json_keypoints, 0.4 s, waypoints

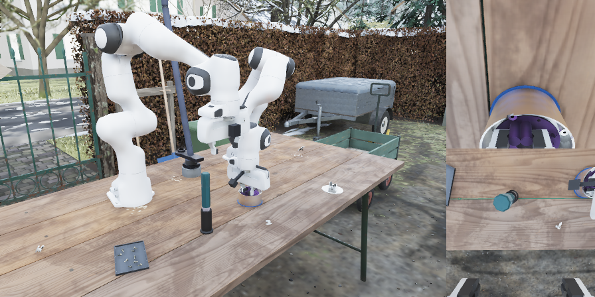R 529 -269 1084, 0 0 -100, 0 100 0, 80. L 425 -38 819, 0 1 -100, -100 -5 -1, 21. Camera 1232 -954 1387, -69 66 -30, 69 72 0
{"right": {"points": [529.2, -269.8, 1203.9, 528.7, -319.3, 1083.7, 529.1, -219.3, 1084.2]}, "left": {"points": [424.3, -39.2, 939.2, 404.6, -39.0, 819.1, 445.1, -37.0, 819.3]}}

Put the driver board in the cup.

{"right": {"points": [529.2, -270.0, 1204.0, 528.7, -319.4, 1083.8, 529.0, -219.4, 1084.2]}, "left": {"points": [424.0, -39.3, 927.9, 414.7, -38.8, 807.9, 434.6, -37.8, 808.0]}}
